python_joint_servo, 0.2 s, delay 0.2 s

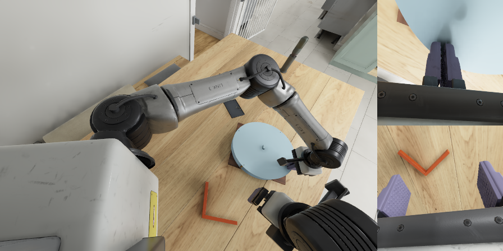R joints 85 13 -76 122 83 -99 67, 362 38 274, 13 11 -98, 64 -77 0, 94. L joints 88 27 -113 76 -86 66 37, 607 182 64, -1 1 -100, 19 98 0, 4. Torso joints 535. Base. Camera 165 66 667, 4 49 -87, 100 -8 0
right.servo_j([1.489, 0.235, -1.334, 2.133, 1.454, -1.728, 1.165])
right.gripper.move(0.094)
left.servo_j([1.530, 0.479, -1.970, 1.324, -1.504, 1.159, 0.649])
left.gripper.move(0.004)
torso.move(0.535)
base.move(0.000, 0.000, 0.000)

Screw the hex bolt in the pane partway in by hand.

right.servo_j([1.488, 0.235, -1.336, 2.134, 1.452, -1.727, 1.165])
left.servo_j([1.515, 0.483, -1.945, 1.328, -1.529, 1.171, -0.240])
left.gripper.move(0.000)
